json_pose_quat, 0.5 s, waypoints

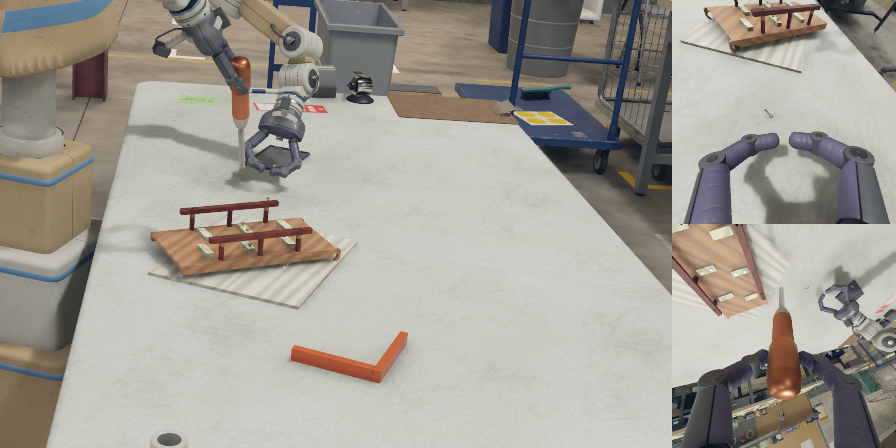R 446 -100 294, 35 56 -75, -50 79 35, 29, tips 0 -24 145, 0 22 146. L 418 176 39, 0 -76 -65, -97 -16 18, 9, tips 0 13 130, 0 -12 131. Base. Camera 1026 -1787 739, -21 91 -36, 96 26 9
{"right": {"position": [0.446, -0.100, 0.294], "rotation": [0.248, -0.208, 0.913, 0.249], "gripper": 0.029, "thumb": [0.000, -0.024, 0.145], "index": [0.000, 0.022, 0.146]}, "left": {"position": [0.418, 0.176, 0.039], "rotation": [0.330, 0.715, -0.560, 0.257], "gripper": 0.009, "thumb": [0.000, 0.013, 0.130], "index": [0.000, -0.012, 0.131]}, "base": [0.000, 0.000, 0.000]}

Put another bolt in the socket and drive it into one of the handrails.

{"right": {"position": [0.462, -0.172, 0.318], "rotation": [0.214, -0.269, 0.930, 0.130], "gripper": 0.014, "thumb": [0.000, 0.000, 0.135], "index": [0.000, -0.011, 0.130]}, "left": {"position": [0.411, 0.212, 0.038], "rotation": [0.195, 0.505, -0.786, 0.299]}}
